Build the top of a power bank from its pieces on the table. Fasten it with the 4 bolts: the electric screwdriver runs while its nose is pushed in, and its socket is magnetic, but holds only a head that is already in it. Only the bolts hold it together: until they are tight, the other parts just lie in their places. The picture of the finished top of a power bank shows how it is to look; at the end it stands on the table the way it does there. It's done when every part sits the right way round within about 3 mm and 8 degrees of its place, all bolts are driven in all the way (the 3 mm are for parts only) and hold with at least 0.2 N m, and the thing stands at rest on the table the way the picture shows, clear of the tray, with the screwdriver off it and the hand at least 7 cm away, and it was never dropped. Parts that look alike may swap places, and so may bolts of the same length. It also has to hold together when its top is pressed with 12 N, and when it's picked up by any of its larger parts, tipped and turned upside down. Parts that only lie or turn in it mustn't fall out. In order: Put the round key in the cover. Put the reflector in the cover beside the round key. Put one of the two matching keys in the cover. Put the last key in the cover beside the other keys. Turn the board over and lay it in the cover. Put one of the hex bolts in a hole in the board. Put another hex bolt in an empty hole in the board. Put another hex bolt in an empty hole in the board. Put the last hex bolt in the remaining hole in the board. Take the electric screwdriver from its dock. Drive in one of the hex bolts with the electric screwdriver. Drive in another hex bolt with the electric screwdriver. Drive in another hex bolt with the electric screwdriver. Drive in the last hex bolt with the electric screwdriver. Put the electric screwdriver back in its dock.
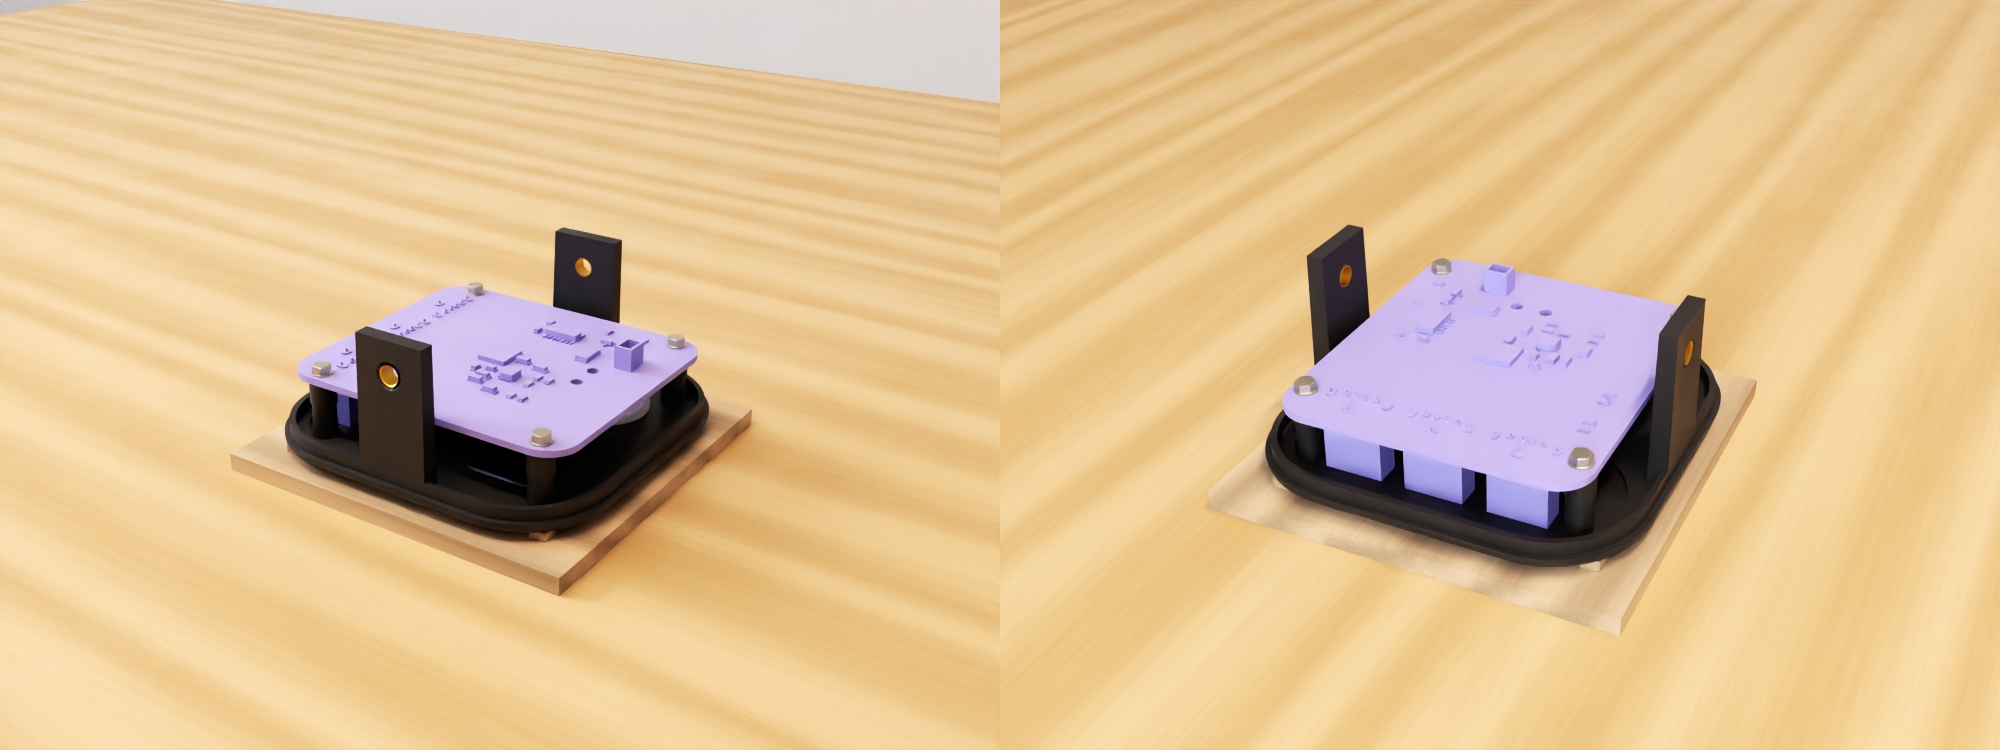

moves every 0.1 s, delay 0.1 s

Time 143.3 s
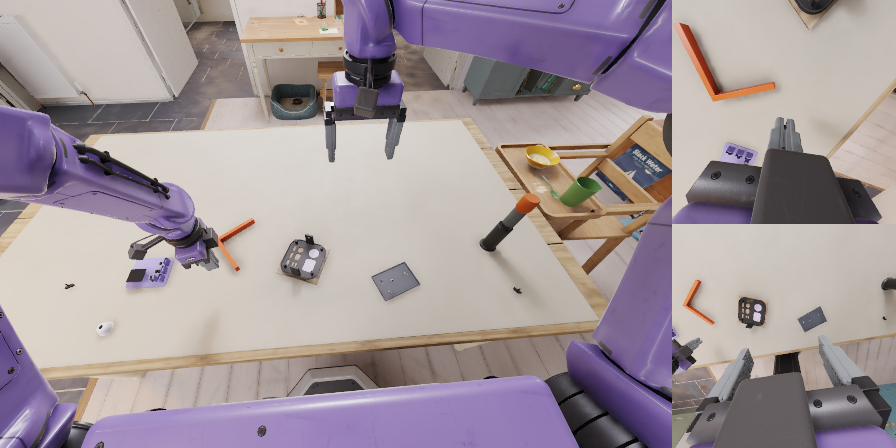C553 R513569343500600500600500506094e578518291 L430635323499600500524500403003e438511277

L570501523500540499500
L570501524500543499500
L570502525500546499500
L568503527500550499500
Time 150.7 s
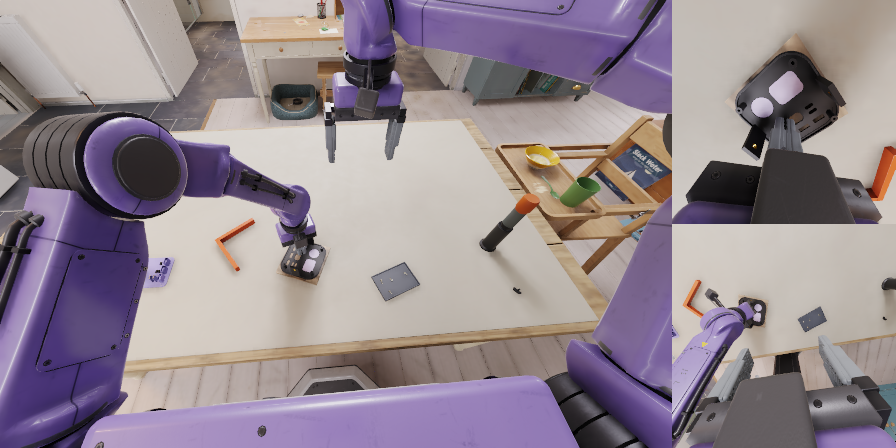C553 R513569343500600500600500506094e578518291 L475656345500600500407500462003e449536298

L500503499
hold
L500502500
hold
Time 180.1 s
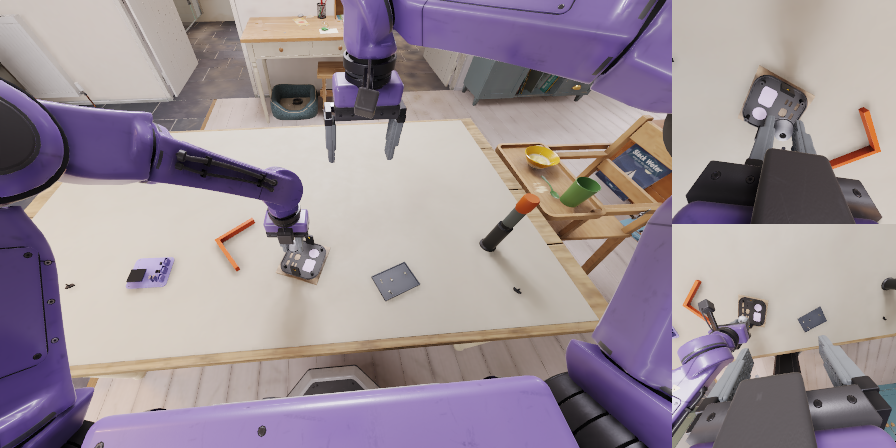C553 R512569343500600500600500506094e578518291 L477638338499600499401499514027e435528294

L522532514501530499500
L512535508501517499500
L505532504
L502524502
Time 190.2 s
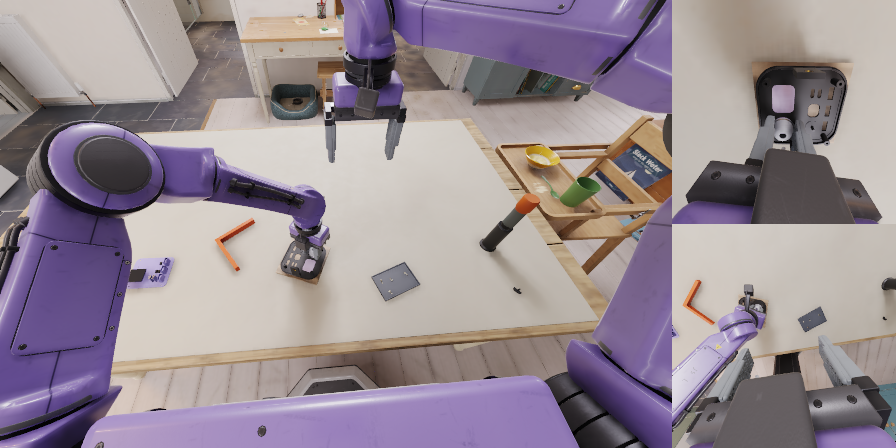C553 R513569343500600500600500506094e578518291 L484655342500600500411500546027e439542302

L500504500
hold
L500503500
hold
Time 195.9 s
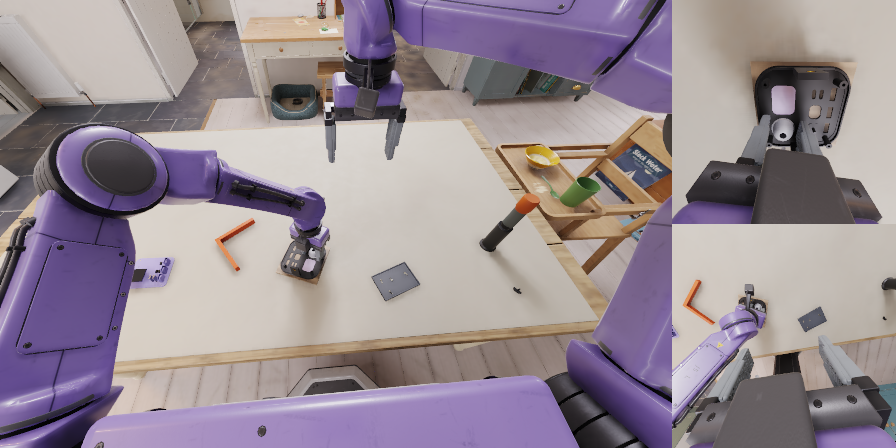C553 R513569343500600500600500506094e578518291 L484656342500600500411500546035e439543302

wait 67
L500499499
L500492499
L498482499
L493469500500499499500
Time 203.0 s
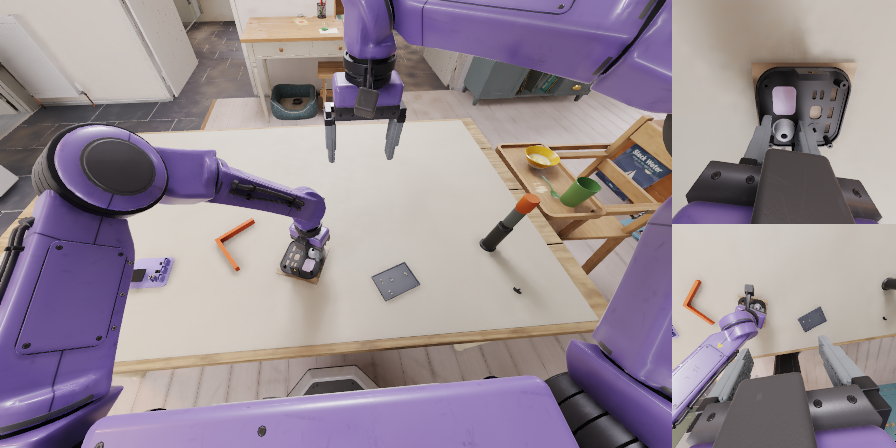C553 R513569343500600500600500506094e578518291 L484655342500600500411500546035e439542301

L484462503501498498497
L469461506502496496507
L455465512503494494500
L443472517504492492500
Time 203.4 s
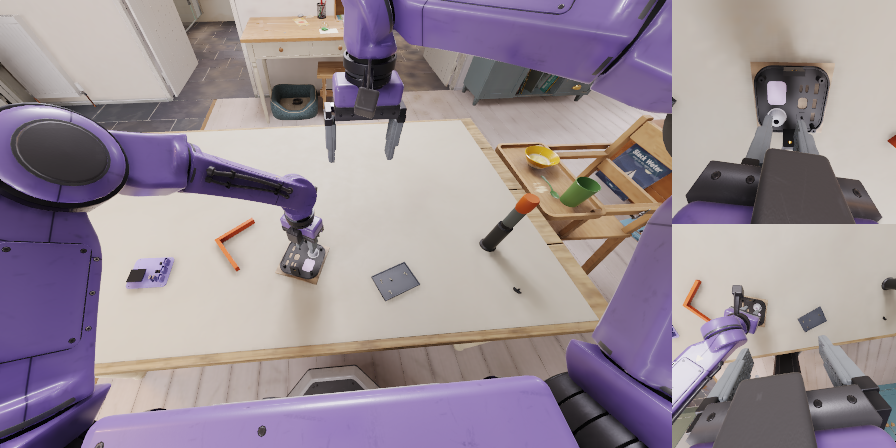C553 R512569343500600500600500506094e578518291 L479645343502600501410501544032e433536299

L436479521504491489496
L432483523504490488500
L430485524504490487497
L430484525504490487500
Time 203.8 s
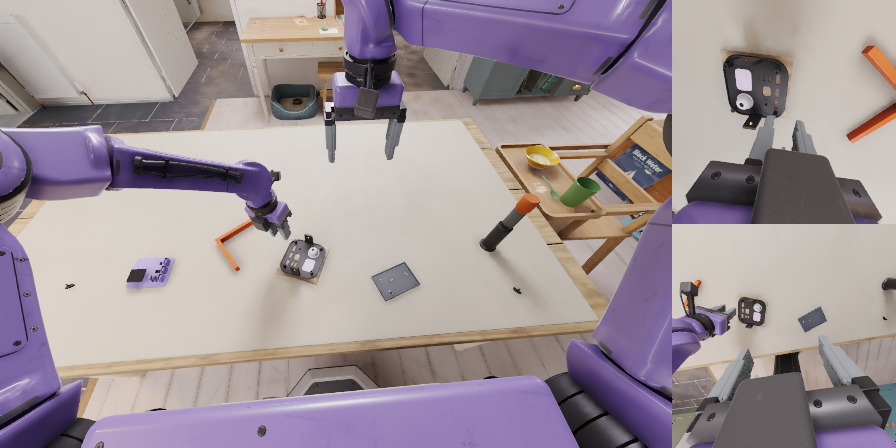C553 R513569343500600500600500506094e578518291 L461638349513599506407510536026e416533293

L429484524504489487500
L429484524503489488500
L429485524502488489496
L429486523502488490500
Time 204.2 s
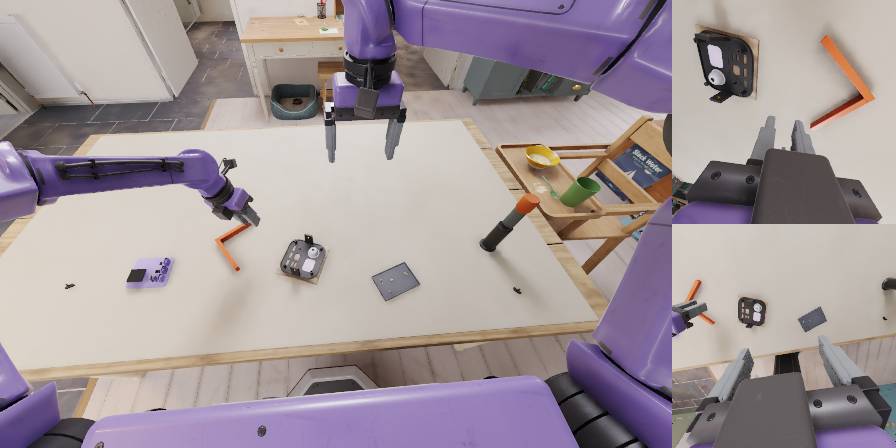C553 R513569343500600500600500506094e578518291 L438633358526596512406522525022e394540283

L428487521501488492500e466527479
L427490517500488493500
L425493513499487495495
L423496509498487497500
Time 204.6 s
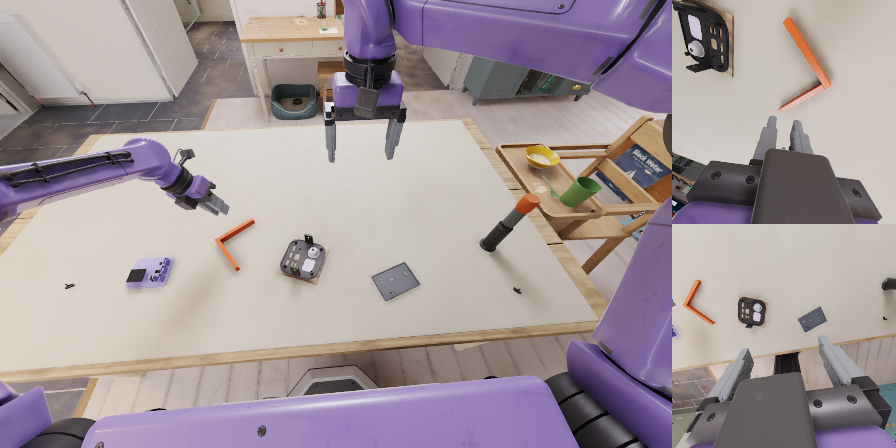C553 R513569343500600500600500506094e578518291 L419630363532594516406529515017e386545279

L423499505497487499500
L422502500496487501500
L421505496495486503496
L421507490495486505500
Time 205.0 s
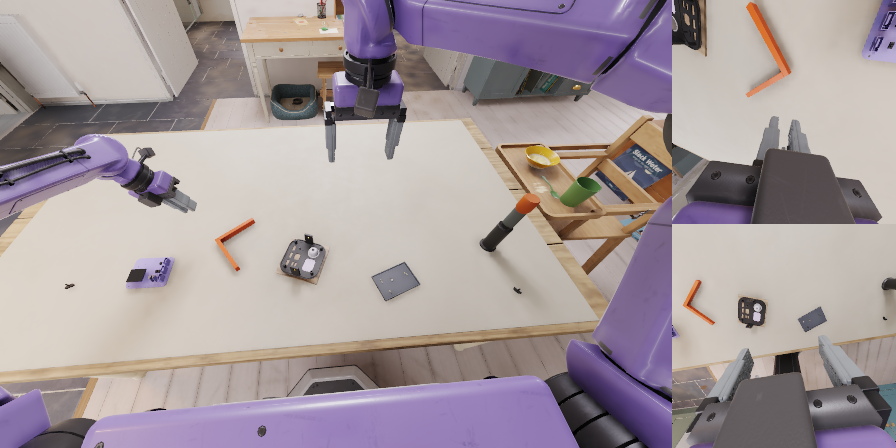C553 R513569343500600500600500506094e578518291 L396629365531594517405531501013e382550276

L423509484494486506500
L425510479494487507500
L428512474493487508500
L429514469493487509500
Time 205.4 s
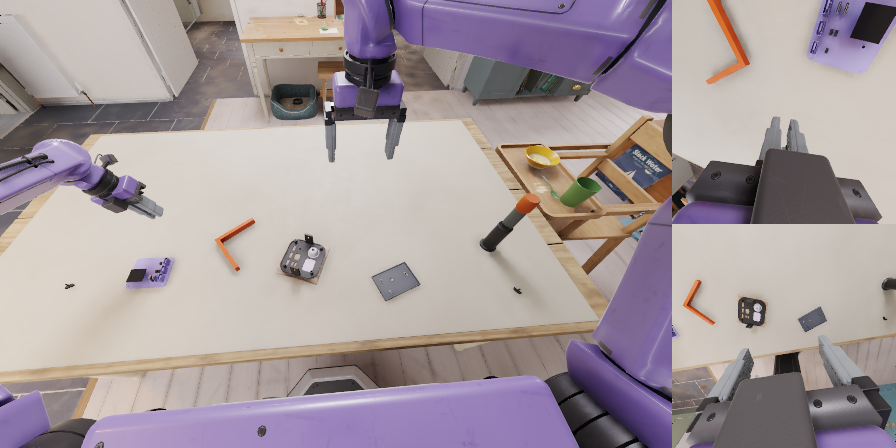C553 R513569343500600500600500506094e578518291 L373632361523596516404526486013e380553275

L431514465493487510500
L433514461493487510500
L435512458493487509500
L436510455493488508500
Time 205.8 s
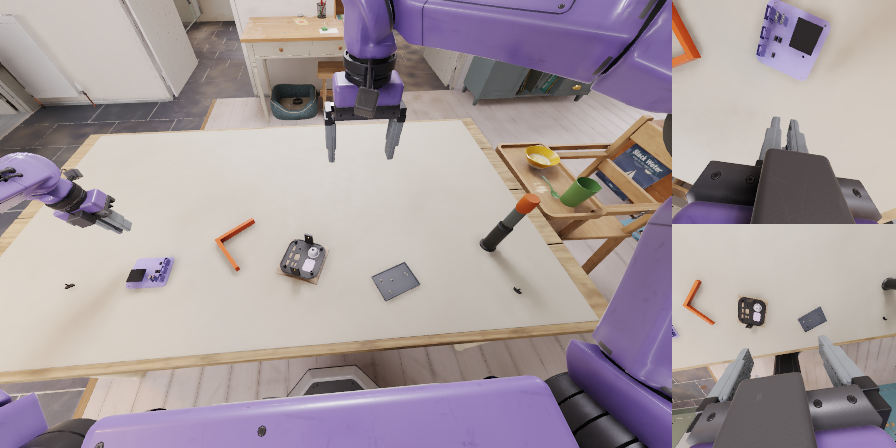C553 R513569343500600500600500506094e578518291 L350636349511599510406514470013e377556271

L436509452493488508500
L439510449493488507500
L442513446494488506500
L447517445494489505500
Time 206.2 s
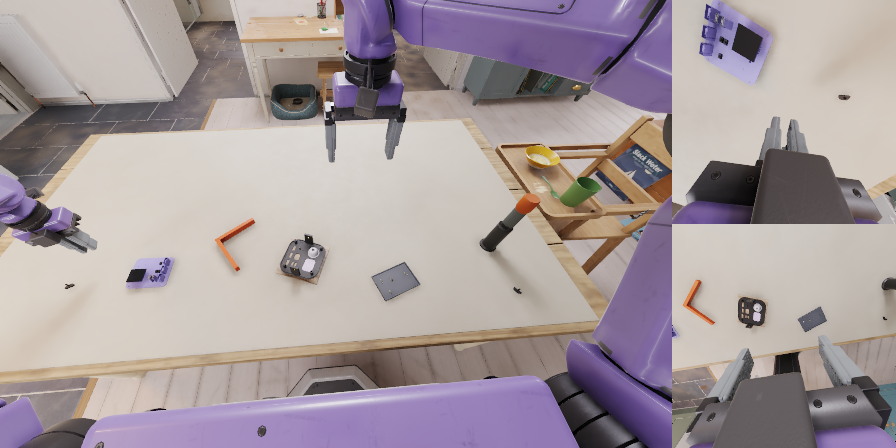C553 R513569343500600500600500506094e578518291 L334639337504600505409506460013e375557267

L454521448495490503500
L464524457496492502500
L474526468497494501500
L485526481
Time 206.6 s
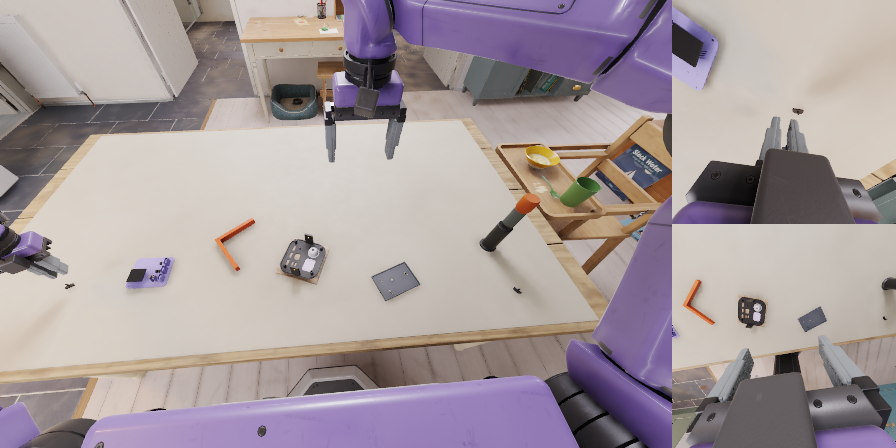C553 R513569343500600500600500506094e578518291 L319646321501600501414501450013e372562262

L493523490
L498516496
hold
hold
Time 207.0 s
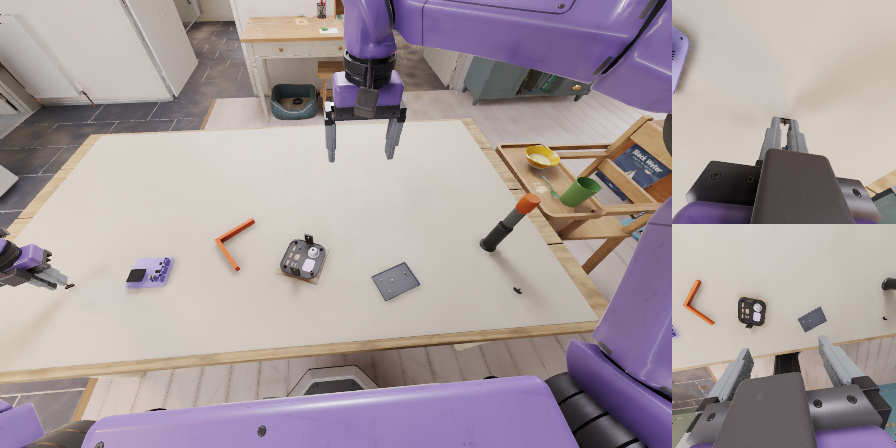C553 R513569343500600500600500506094e578518291 L317652318500600499414500448013e372565263

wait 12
L500500500
hold
hold
hold
hold
hold
L500500500
L500502500
L500505499
L499507499
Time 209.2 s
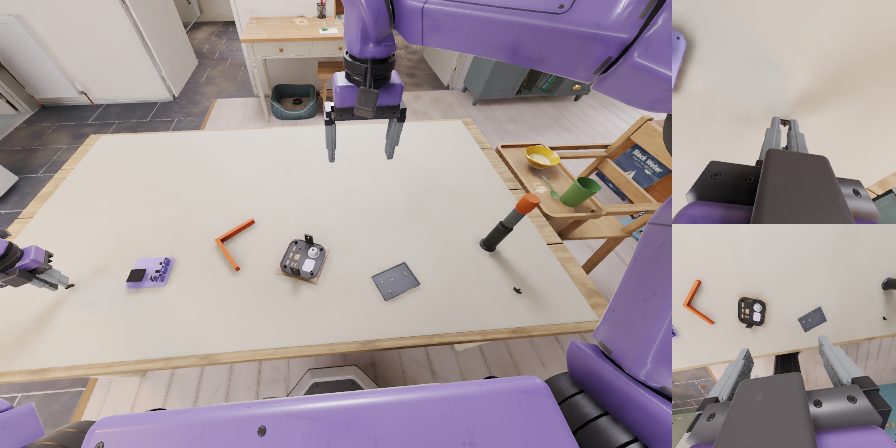C553 R513569343500600500600500506094e578518291 L317652318500600500414500448013e372565263

L498508499
L499508499
L499507499
L500507499
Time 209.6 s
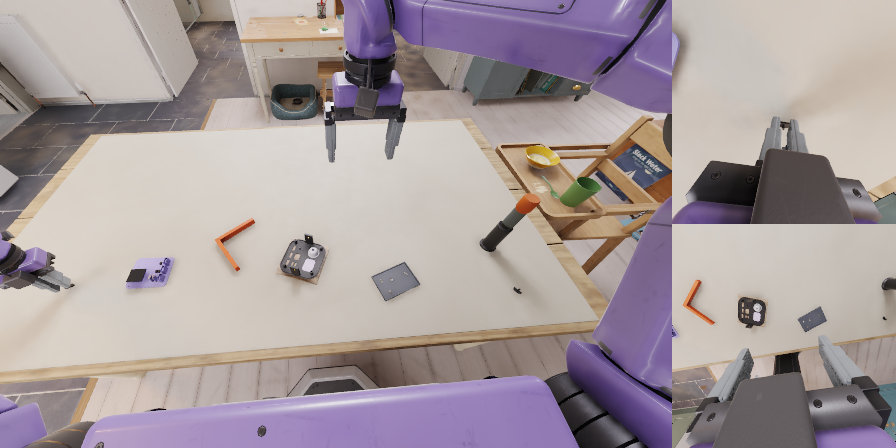C553 R513569343500600500600500506094e578518291 L317654318500600500414500448013e372567264

L500507500
L500507500
L500508500
L499507500
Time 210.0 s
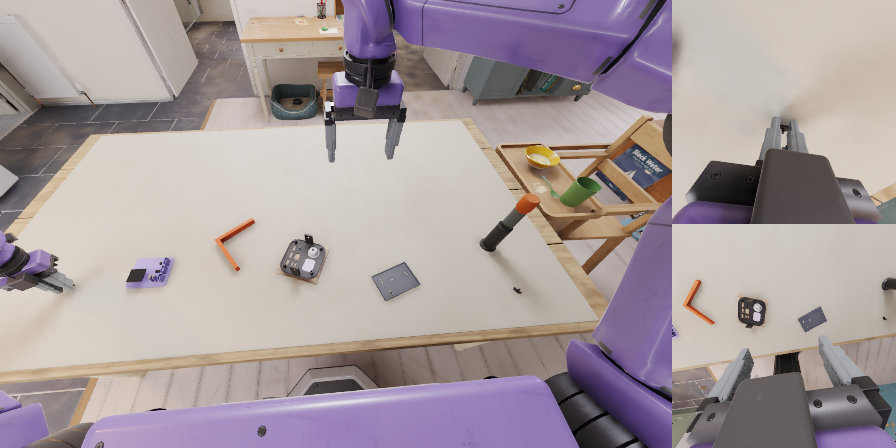C553 R513569343500600500600500506094e578518291 L317657318500600499414500449013e372568265

L499507500
L499505500
L499505500
L499504500
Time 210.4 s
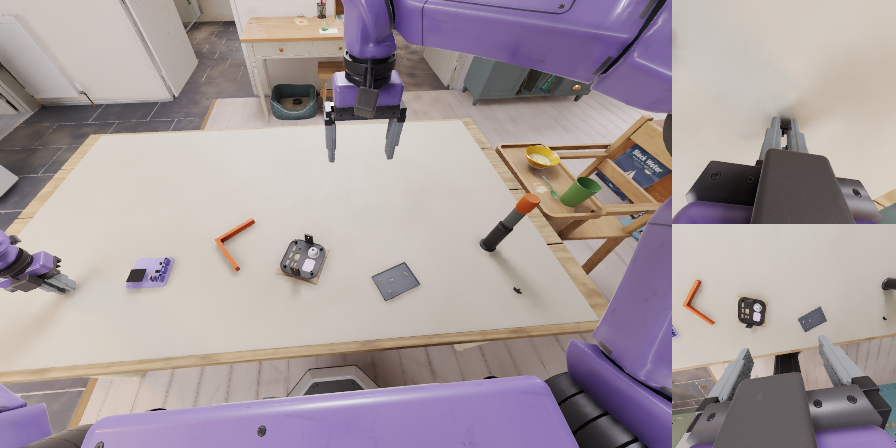C553 R513569343500600500600500506094e578518291 L317659318500600500414500448013e373570266

L500504500
L500500500
hold
hold
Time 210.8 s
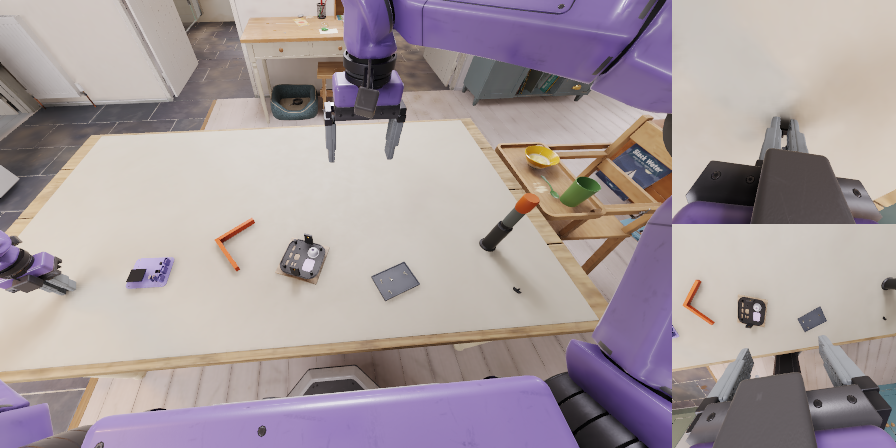C553 R512569343500600500600500506094e578518291 L316659318500600500414500449013e373571267

hold
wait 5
L500499500
L501498500
L501497500
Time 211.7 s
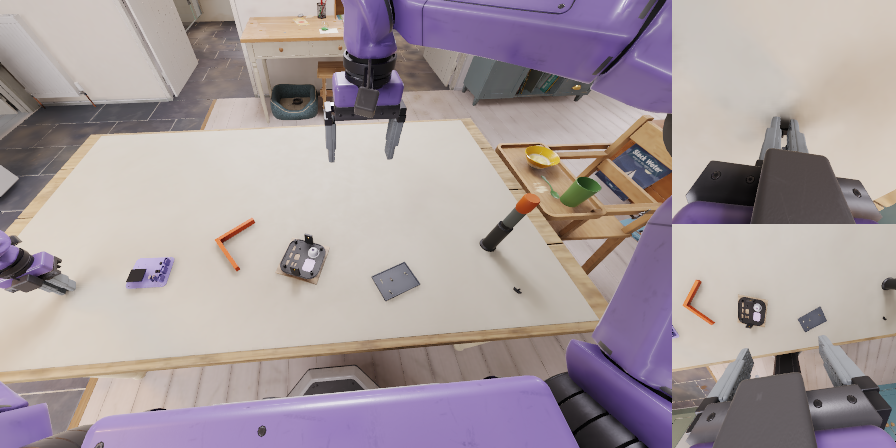C553 R513569343500600500600500506094e578518291 L316659318500600500414500449013e373570266

hold
hold
hold
hold
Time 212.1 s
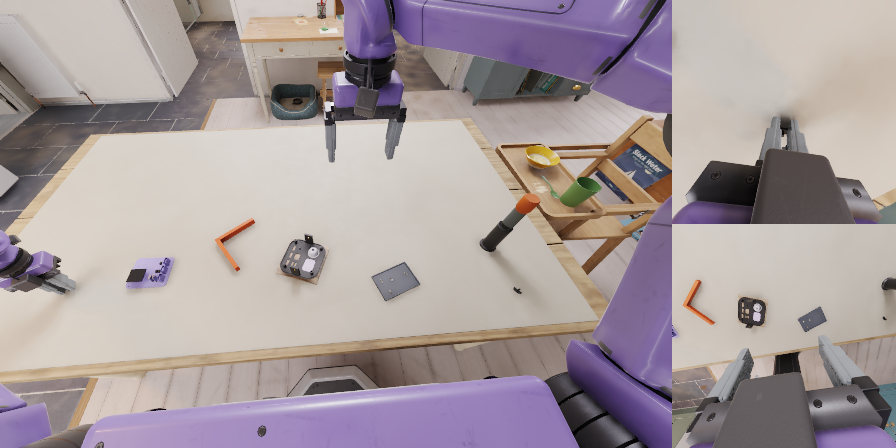C553 R513569343500600500600500506094e578518291 L317658318500600500414500448013e373570266

L500500500500500500487
hold
hold
hold
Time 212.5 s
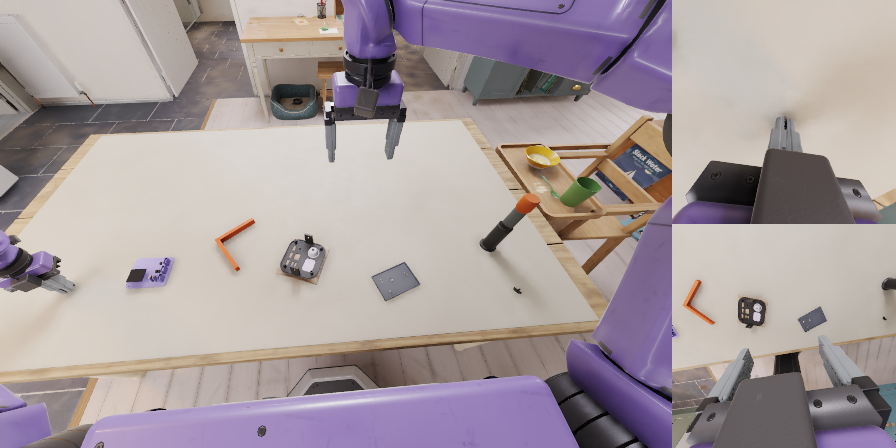C553 R513569343500600500600500506094e578518291 L317658318500600500414500448002e373570266

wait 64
L500499500
L500493499
L501484499
L507473499500499500500
L516465500500498500500
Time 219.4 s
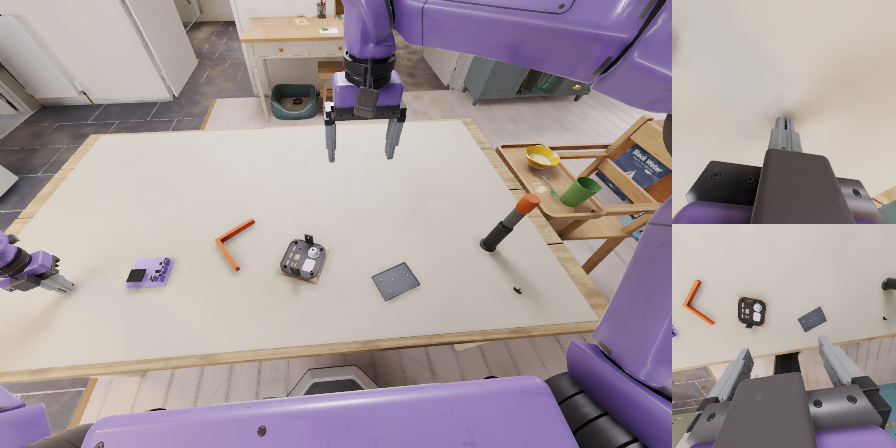C553 R513569343500600500600500506094e578518291 L317657318500600500414500449002e373569265

L533463502500497500500
L549465503500497500500
L563471505500496500500
L570477505499495500500
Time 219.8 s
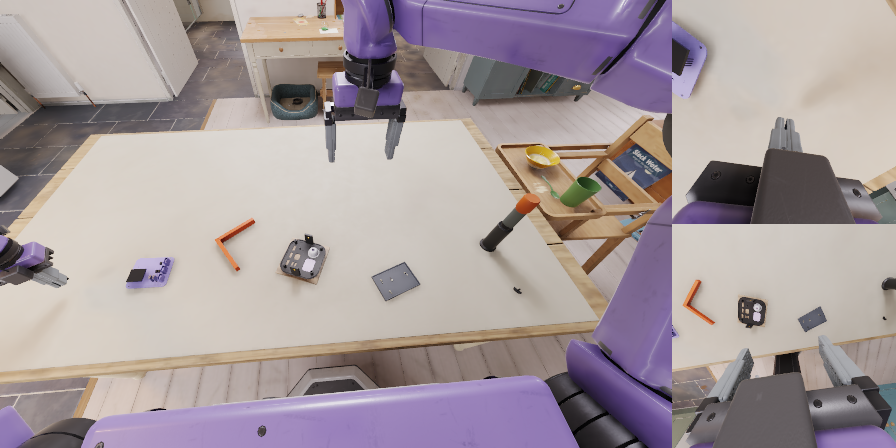C553 R513569343500600500600500506094e578518291 L325646319499600500416500446002e370557253

L574481505499495499500
L575483504499494499500
L576485504499494499500e508471491
L576487505499493499500
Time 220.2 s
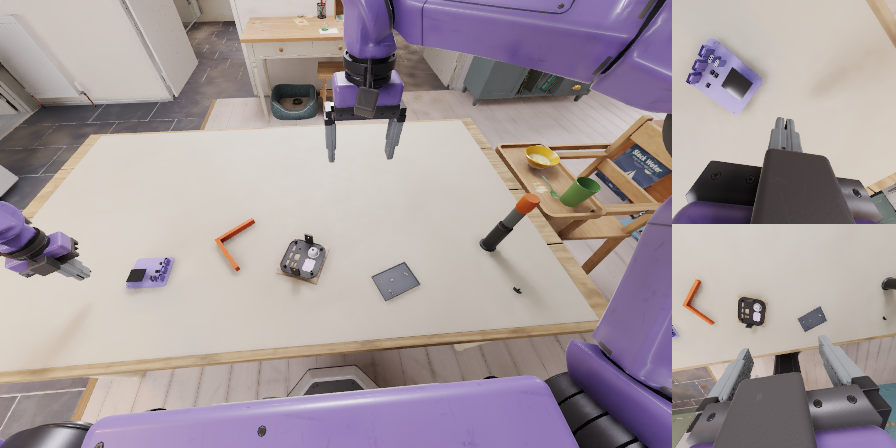C553 R513569343500600500600500506094e578518291 L344641320499600500418499442002e370551248

L577489505500493499500
L577491505500493499500
L578493504500493499500e515472513
L578495504499493499500
